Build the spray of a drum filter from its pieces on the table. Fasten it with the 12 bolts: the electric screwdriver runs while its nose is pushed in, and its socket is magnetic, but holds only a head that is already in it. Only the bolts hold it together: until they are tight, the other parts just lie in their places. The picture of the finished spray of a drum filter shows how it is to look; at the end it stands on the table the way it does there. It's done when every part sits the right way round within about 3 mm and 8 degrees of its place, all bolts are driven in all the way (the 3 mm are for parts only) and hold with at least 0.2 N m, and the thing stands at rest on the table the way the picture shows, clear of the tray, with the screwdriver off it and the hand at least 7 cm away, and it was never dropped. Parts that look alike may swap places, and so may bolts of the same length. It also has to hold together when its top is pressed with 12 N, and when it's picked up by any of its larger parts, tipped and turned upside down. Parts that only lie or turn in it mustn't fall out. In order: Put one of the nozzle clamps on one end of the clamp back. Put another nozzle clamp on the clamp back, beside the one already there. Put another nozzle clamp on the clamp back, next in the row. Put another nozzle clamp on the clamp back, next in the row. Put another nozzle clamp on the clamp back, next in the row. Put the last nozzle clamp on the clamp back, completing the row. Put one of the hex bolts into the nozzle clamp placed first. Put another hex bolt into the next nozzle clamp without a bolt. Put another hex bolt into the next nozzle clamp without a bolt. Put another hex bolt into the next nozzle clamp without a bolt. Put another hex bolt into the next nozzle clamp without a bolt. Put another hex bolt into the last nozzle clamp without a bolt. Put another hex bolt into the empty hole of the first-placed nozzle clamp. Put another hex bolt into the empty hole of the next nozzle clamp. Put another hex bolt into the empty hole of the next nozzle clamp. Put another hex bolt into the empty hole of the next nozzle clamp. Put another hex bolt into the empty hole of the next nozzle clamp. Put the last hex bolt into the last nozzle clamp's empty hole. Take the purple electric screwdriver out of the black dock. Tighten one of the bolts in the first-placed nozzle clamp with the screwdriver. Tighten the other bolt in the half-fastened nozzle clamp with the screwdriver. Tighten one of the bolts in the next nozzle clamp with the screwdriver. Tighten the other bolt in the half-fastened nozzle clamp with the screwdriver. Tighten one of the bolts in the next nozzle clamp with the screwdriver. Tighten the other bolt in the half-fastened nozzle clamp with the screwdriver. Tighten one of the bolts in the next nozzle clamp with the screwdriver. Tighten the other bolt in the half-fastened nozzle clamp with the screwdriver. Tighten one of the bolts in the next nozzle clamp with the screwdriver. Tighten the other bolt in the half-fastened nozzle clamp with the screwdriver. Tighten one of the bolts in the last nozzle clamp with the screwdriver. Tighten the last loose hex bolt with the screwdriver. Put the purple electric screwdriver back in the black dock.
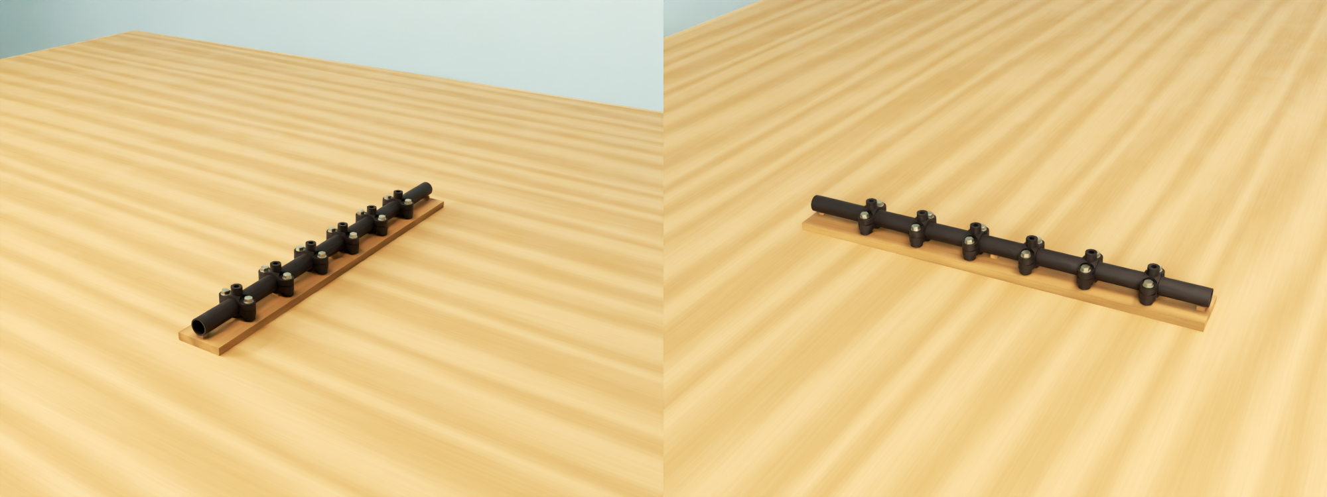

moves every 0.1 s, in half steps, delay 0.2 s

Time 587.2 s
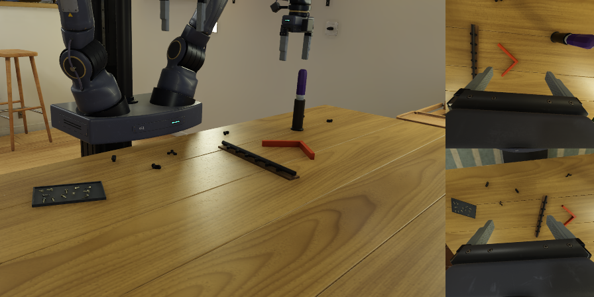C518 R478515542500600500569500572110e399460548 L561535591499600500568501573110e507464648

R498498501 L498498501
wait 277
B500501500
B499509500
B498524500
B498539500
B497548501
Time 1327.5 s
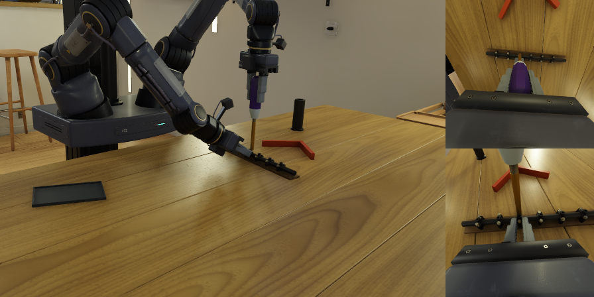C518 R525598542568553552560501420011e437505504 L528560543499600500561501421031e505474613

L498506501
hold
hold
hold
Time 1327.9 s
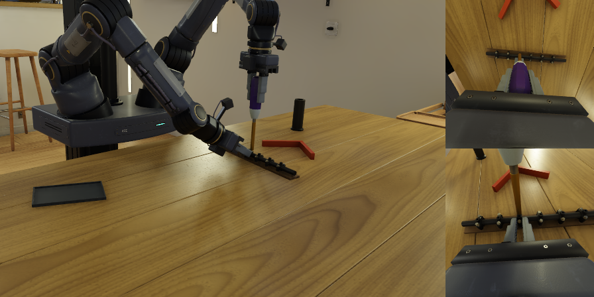C518 R525598542568553552560501420011e437505504 L528560543499600500561501421031e505474613

L498506501
hold
hold
L498506501
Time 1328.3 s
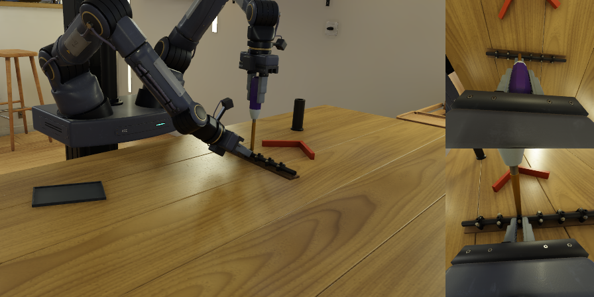C518 R525598542568553552560501420011e437505504 L528560543499600500561501421031e505474613

hold
hold
L498506501
hold
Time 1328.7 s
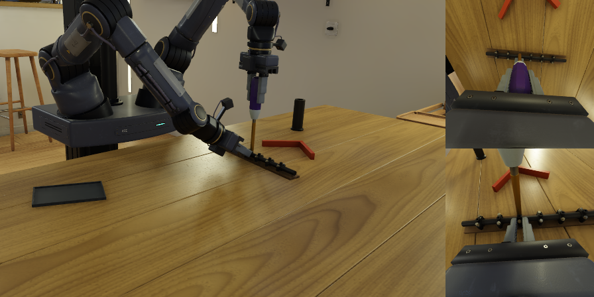C518 R525598542568553552560501420011e437505504 L528560543499600500561501421031e505474613

hold
L500506503
hold
L498506501
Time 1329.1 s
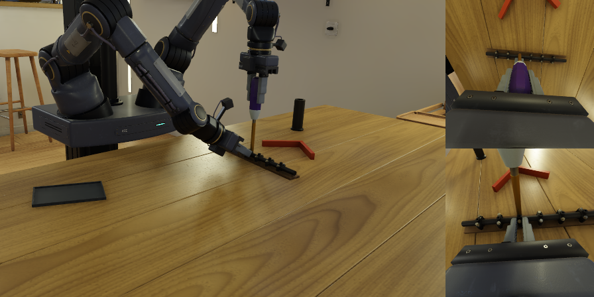C518 R525598542568553552560501420011e437505504 L528560543499600500561501421031e505474613

hold
L498506501
hold
hold
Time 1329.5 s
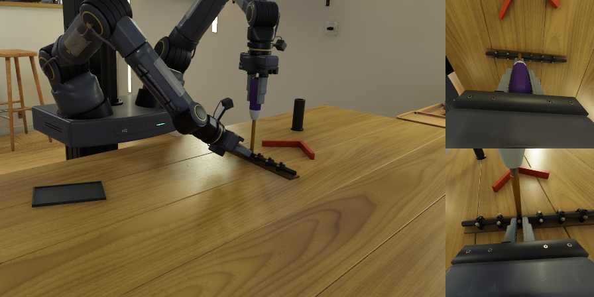C518 R525598542568553552560501420011e437505504 L528560543499600500561501421031e505474613

L498506501
hold
L498508501
hold
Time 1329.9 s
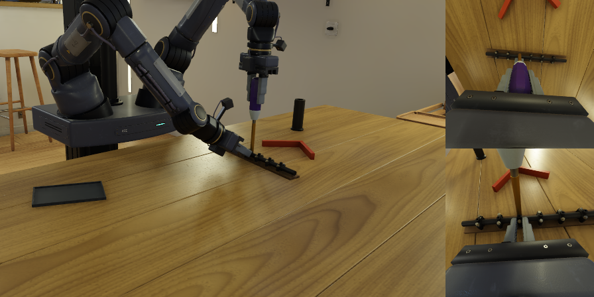C518 R525598542568553552560501420011e437505504 L528561543499600500561501421031e505474613

hold
hold
hold
hold
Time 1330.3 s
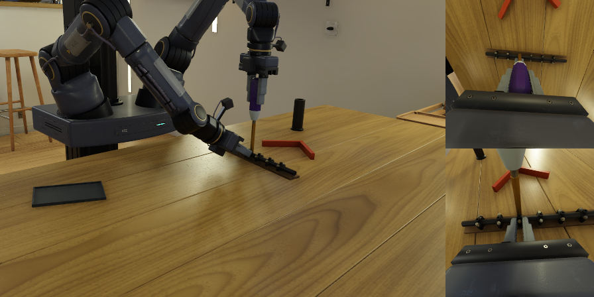C518 R525598542568553552560501420011e437505504 L528561543499600500561501421031e505474613

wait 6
L498508501
L498506501
hold
hold
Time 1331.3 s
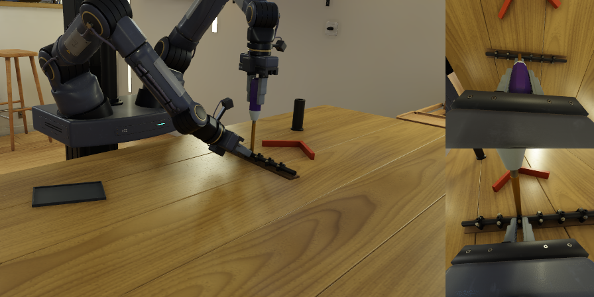C518 R525598542568553552560501420011e437505504 L528561543499600500561501421031e505474613

hold
hold
hold
hold
